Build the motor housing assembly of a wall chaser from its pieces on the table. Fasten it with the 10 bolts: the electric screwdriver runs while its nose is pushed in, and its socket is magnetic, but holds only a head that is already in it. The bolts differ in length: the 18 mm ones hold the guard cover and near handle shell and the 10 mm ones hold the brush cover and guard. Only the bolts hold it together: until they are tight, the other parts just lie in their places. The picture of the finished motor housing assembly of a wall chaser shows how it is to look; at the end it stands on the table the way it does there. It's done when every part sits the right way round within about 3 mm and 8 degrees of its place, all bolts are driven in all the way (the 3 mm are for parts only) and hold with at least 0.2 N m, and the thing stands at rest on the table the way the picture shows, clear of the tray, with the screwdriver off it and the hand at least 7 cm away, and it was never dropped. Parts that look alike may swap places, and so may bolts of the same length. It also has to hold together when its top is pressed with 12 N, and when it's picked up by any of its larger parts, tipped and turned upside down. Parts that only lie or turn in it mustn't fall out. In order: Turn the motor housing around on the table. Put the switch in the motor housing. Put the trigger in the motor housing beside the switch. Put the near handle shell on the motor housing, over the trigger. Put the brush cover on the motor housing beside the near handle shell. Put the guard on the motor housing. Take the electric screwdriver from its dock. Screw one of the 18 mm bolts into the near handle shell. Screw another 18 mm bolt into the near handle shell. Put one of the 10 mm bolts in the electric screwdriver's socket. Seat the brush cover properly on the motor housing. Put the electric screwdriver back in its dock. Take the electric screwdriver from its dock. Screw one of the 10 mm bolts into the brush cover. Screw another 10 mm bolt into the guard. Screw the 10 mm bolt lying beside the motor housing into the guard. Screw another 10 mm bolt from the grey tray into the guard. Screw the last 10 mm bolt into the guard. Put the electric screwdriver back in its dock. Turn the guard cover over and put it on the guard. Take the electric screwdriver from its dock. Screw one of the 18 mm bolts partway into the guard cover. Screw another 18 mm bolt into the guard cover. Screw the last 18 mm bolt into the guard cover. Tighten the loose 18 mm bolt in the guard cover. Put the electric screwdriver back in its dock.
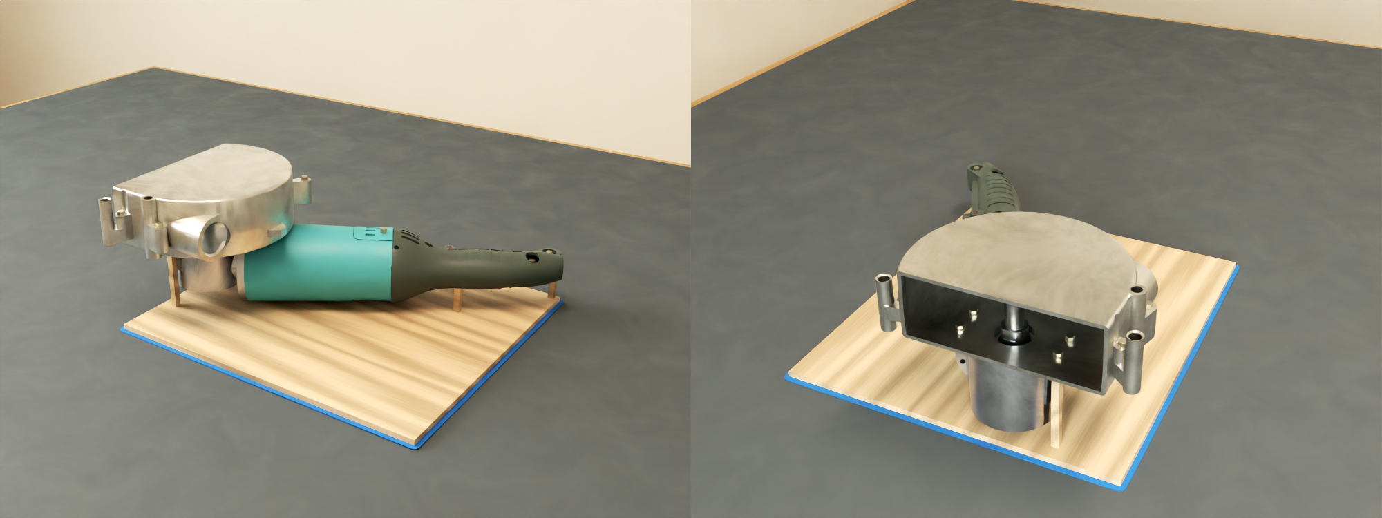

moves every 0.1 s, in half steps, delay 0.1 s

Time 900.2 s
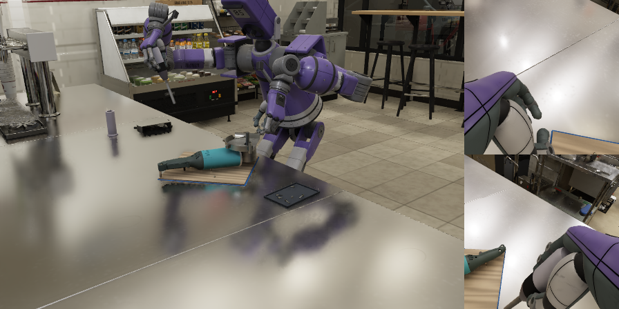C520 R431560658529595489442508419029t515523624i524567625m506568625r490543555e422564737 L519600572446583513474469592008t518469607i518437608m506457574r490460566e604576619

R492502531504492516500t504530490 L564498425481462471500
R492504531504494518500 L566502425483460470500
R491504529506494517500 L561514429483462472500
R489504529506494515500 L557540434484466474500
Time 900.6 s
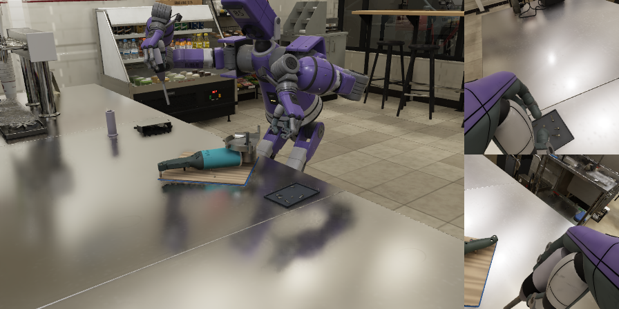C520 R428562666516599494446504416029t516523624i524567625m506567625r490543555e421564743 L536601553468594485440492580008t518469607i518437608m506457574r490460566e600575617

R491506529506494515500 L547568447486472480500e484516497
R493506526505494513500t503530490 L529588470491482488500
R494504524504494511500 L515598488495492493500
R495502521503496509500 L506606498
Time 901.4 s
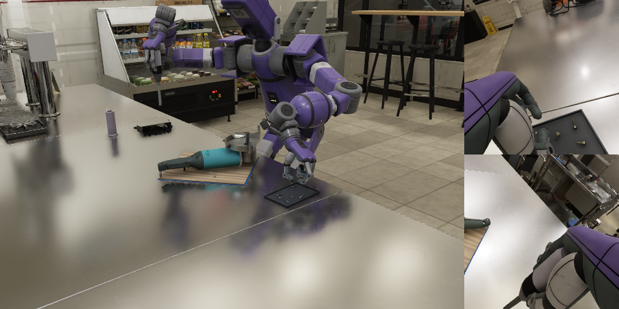C520 R425564674501600499452500412029t516523624i524567625m506567625r490543555e420564751 L545634545482595475429505570008t518469607i518437608m506457574r490460566e597585618

hold
hold
hold
hold
hold
hold
L500500500
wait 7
Rt502530490
hold
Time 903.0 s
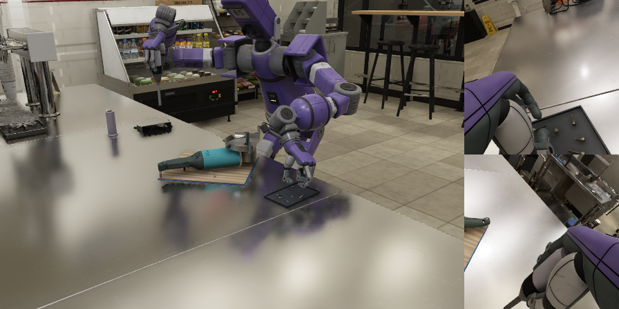C520 R425564675501600499452500412029t515523624i524567625m506567625r490543555e420564751 L545636545481595475429505570008t518469607i518437608m506457574r490460566e597587619

hold
hold
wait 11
L497508499e495496498
Rt502530490 L490524495
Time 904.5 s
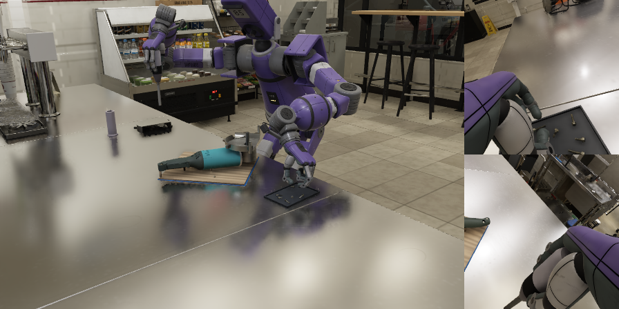C520 R425564675501600499452500412029t515523624i524567625m506567625r490543555e420564751 L545636545482595475429505570008t518469607i518437608m506457574r490460566e597587619

L488534491
L494534496
L500524500
L501514502
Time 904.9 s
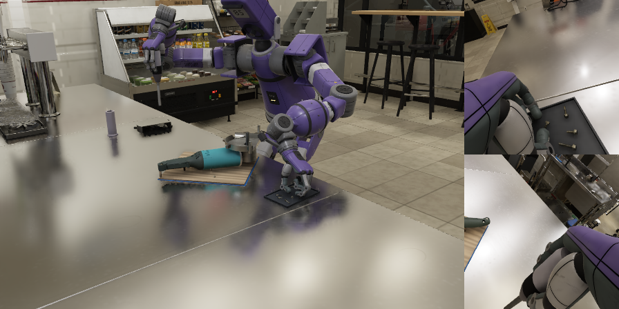C520 R425564675501600500452500412029t515523624i524567625m506567625r490543555e420564752 L543643543482595475429505570008t518469607i518437608m506457574r490460566e594588618

L500508500
hold
L500502500
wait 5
Lt499500500
hold
hold
hold
Lt499500501
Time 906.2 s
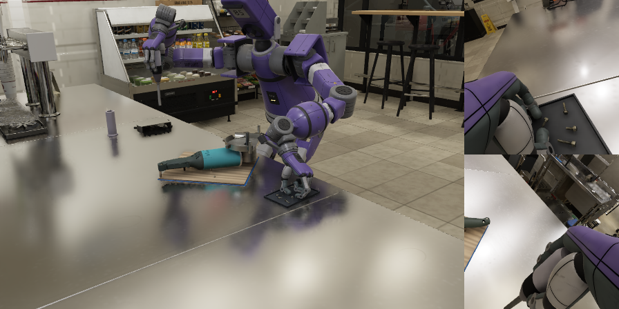C520 R425564675501600499452500412029t515523624i524567625m506567625r490543555e420564752 L543644544481595475429505570007t517469606i518437608m506457574r490460566e593589619

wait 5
L499502496t500501501
L498502494
L498502494
hold
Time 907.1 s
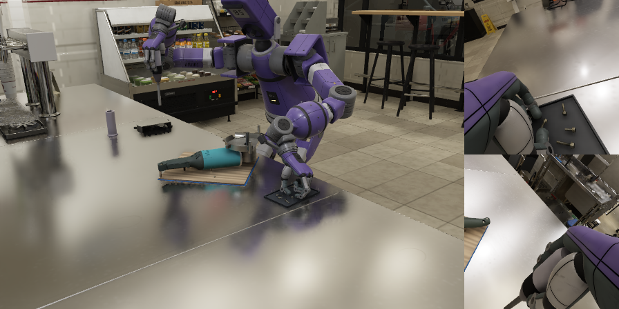C520 R425564675501600499452500412029t515523624i524567625m506567625r490543555e420564752 L542644543481595475429505570007t517469606i518437608m506457574r490460566e593589618

L500500500
hold
Lt500501500
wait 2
Lt500501500
Le497530510
hold
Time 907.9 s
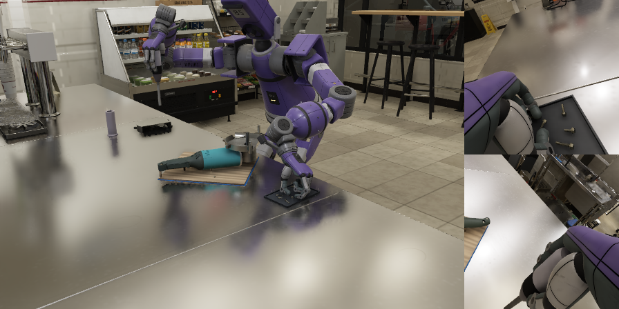C520 R425564675501600499452500412029t515523624i524567625m506567625r490543555e420564752 L542644543482595475429505570008t517470606i518437608m506457574r490460566e593589618

L502502499
Lt500496500i501504500
Lt500495500i501505500
Li501505500
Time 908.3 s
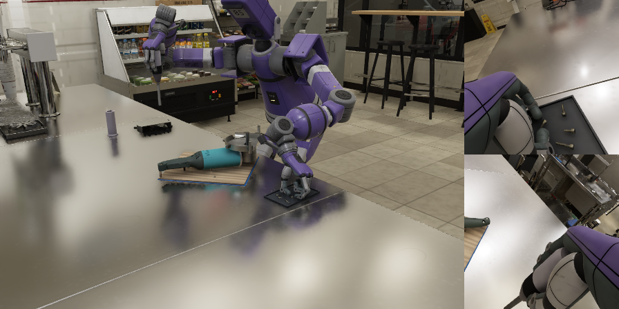C520 R425564675501600499452500412029t515523624i524567625m506567625r490543555e420564752 L542644543481595475429505570004t518467606i518440608m506457574r490460566e592593620

Li500505500
Lt500498500i500505500
Lt500498500i500505500
Lt500498500i501505500
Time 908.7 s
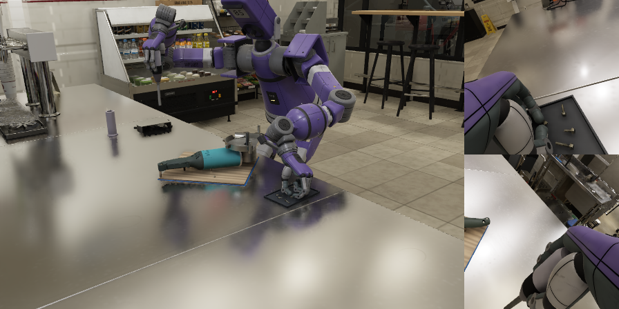C520 R425564675501600499452500412029t515523624i524567625m506567625r490543555e420564752 L542644543482595475429505570000t518464606i519446608m506457574r490460566e592593620

Lt500497500
Lt500497500
L500502500t500496500
Lt500500499i500501499
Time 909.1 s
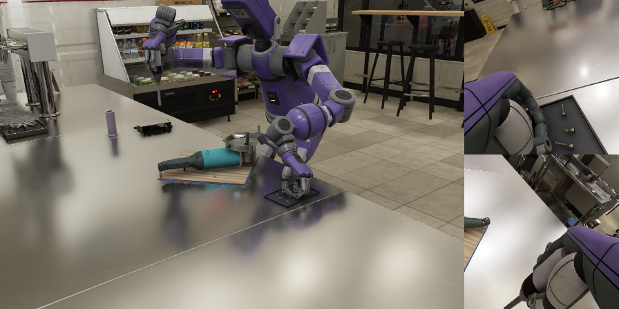C520 R425564675501600499452500412029t515523624i524567625m506567625r490543555e420564752 L542644543481595475429505570000t518462607i519449609m506457574r490460566e592593620

Lt501497498i501505497m500500499r500500499
Lt501492495i502509494m500500497r500500497
Lt501488493i502512492
Lm500500497r500500497
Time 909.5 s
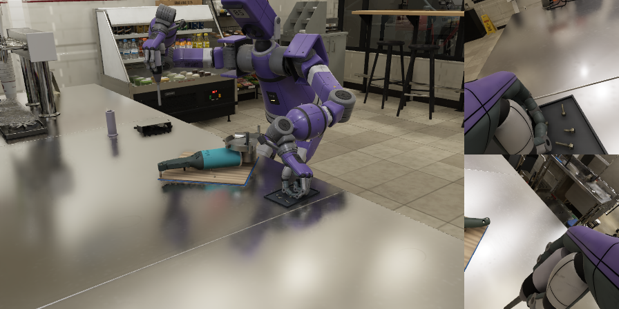C520 R425564675501600499452500412029t515523624i524567625m506567625r490543555e420564752 L542644543481595475429505570000t518461606i519449608m506457572r490460564e592593620

Lm500500497r500500497
Lm500500497r500500497
Lm500500497r500500497e485560523
Lm500500497r500499497
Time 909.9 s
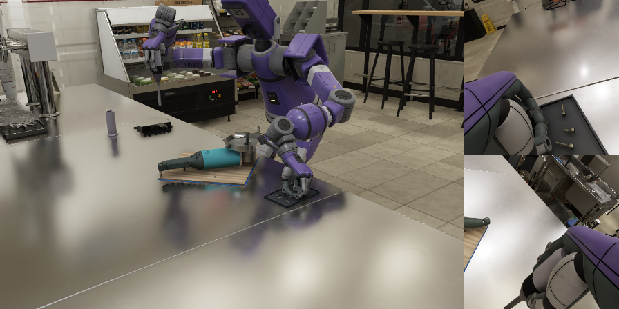C520 R425564675501600499452500412029t515523624i524567625m506567625r490543555e420564752 L542644542481595475429505571000t518461606i519449608m507457568r490460560e592593620

Lm500500497r500499497
R500496500 Lm500500497
R500496500501500502500m501487495 Lr500499498
R500498500 Lm500499498
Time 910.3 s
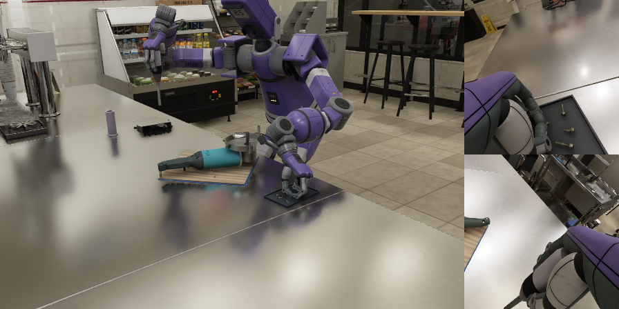C520 R425564675501600499452500412029t515523624i524567625m506567625r490543555e420564751 L542644543481595475429505570000t518461606i519449608m507456565r490459557e590601622

Lr500499499
Lm500499499r499499500
Rt503530490
Lr500499500
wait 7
Rt504530490
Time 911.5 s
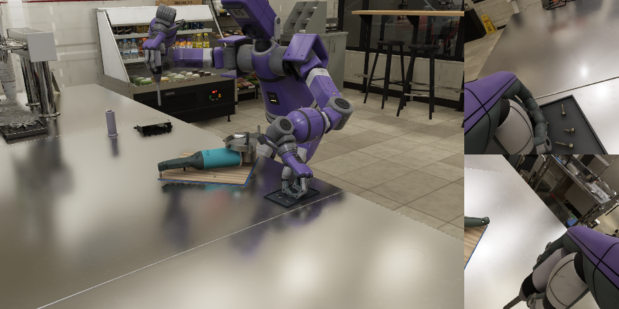C520 R425564675500600500452500412029t515523624i524566625m507567625r490543555e420564751 L542644543481595475429505570000t518461606i519449608m507455563r490457556e591601622

hold
hold
hold
hold
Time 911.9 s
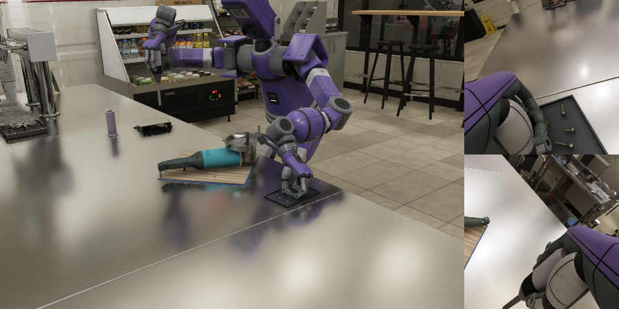C520 R425564675500600500452500412029t516523624i524567625m507567625r490543555e420564751 L542644543481595475429505570000t518461606i519449608m507455563r490457556e591601622

hold
hold
hold
hold
hold
hold
Rt502531490i497484495
hold
hold
Rm499487495
hold
hold
Rt502530490
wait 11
R501498497499502498500 L500494500
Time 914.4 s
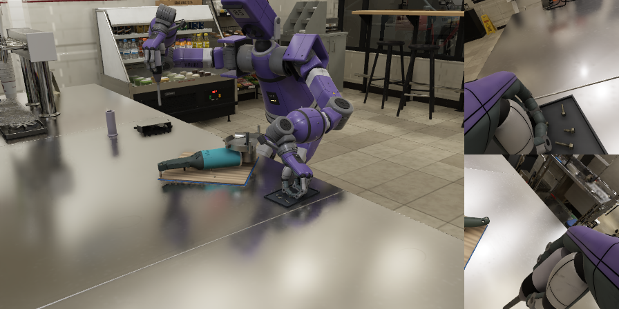C520 R425564675500600500452500412029t516523624i524567625m507567625r490543555e420564751 L542644543481595475429505570000t518461606i519449608m507455563r490457556e591601622

R502496493499504496500 L500482500
R502496489500504494500 L502460499
R506496487499506492500e499490492 L501440502
R506496483499508492500t501530490 L499418503e504470488
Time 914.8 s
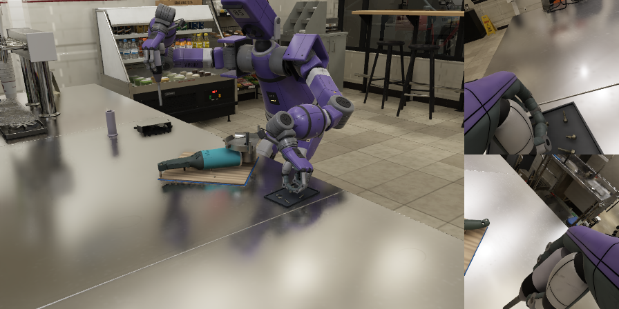C520 R425564673505600499449502414029t516523624i524567625m507567625r490543555e420563750 L542636543481595475429505570000t518461606i519449608m507455563r490457556e592599621

R506492481498508490500 L497404503
R508492476496510489500 L497390499
R508498476497512486500 L496396501503502501500
R507492474496512484500t503530490 L485404516505510507500
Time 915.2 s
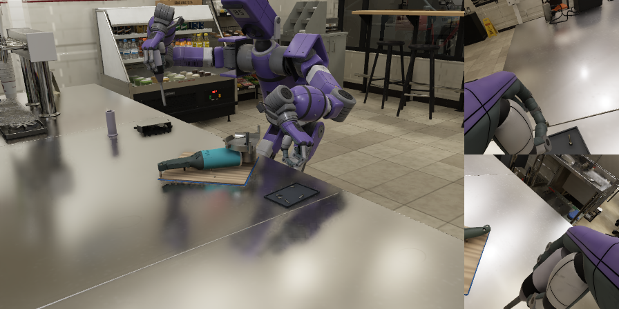C520 R427564668512599497443504418029t515523624i524567625m507568625r490543555e420562747 L542617543481595475429505571000t518461606i519449608m507455563r490457556e591592619

R509492473496512484500 L469420543507518512500e508474493
R511494472496512484500 L453448564511528519500
R513492472497514486500 L443476570516534522500
R514490469498514484500 L438492574518538525500
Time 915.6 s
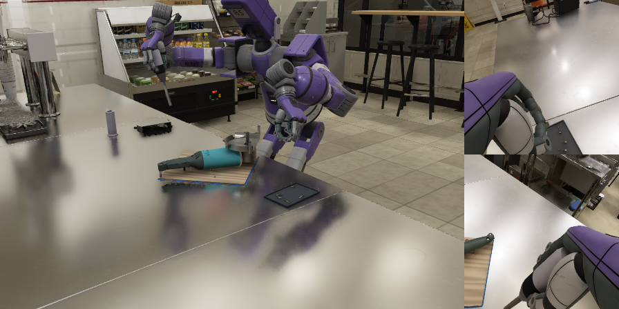C520 R430562662524597493437510423029t515523624i524567625m507568625r490543555e421562741 L533602554467593485442493581000t518461606i519449608m507455563r490457556e592587617

R511490472498514484500 L437500572519538527500
R510490475496514484500 L438500574519538527500i503512491e510514509
R509490473496512484500 L435502577519538527500
R509492471496512484500 L437502578519538527500i503512491
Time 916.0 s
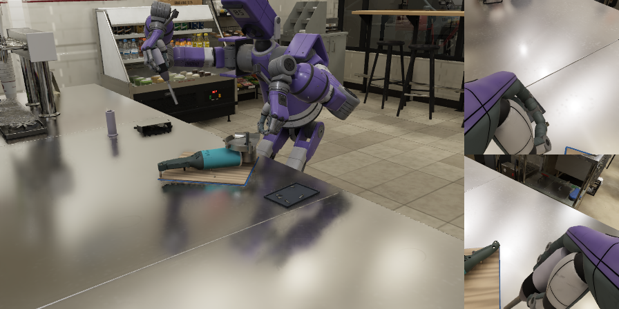C520 R432560656534593489431517430029t515523624i524567625m507568625r490543555e422561735 L519601570449586508469474591000t518461606i519449608m507455563r490457556e594590619

R512496470496514484500 L439502578519538527500
R512494470496514484500t504530490 L440500573518538525500
R510494469498514484500 L435502573518538525500
R509492471498512484500 L431500574519538527500
